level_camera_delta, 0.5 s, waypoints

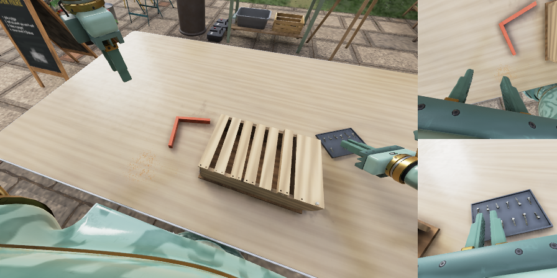R 445 414 250, -15 55 83, 98 0 18, 11. L -215 216 339, 0 100 -1, 67 -1 -74, 49. Base. Head 18 57. Camera 462, 0 84 55, 100 0 0

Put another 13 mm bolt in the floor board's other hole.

R497506510500499500500 L500500500 B500500500
